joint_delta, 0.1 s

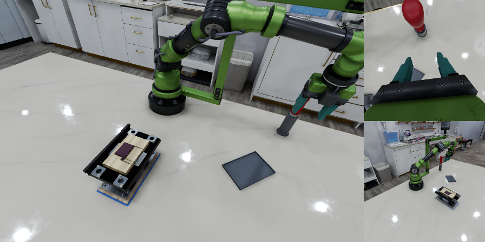R joints -49 49 56 67 -53 95 69, 51 510 180, -25 1 -97, 0 100 1, 62. Camera 607 294 500, -70 -25 -67, -38 92 6

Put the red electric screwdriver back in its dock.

R508504499487491516480500
